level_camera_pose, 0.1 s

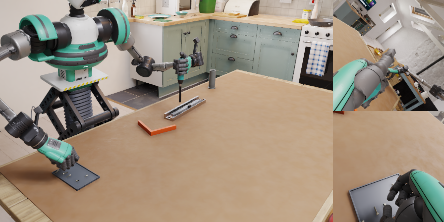R -344 611 907, -7 96 28, 100 7 2, 1, tips 18 35 106, 19 59 108, 7 43 74, -10 40 66, -22 39 59. L 17 390 1442, -95 -4 -31, -31 2 95, 0, tips 65 -96 79, 22 -46 82, 5 -44 82, -12 -37 78, -29 -51 78. Base. Camera 658, 0 41 91, 100 -1 0
R414653477493596528600507502001t500500500i500500500m500500500r500500500l500500500 L504597611405496469469502595000t500500500i500500500m500500500r500500500l500500500 B500500500

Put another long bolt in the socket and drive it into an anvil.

R414653476496596528599508486001t499501500i499499500r500501499 L504597611405497469469502595000i500499498m500500497r500499496l500500499
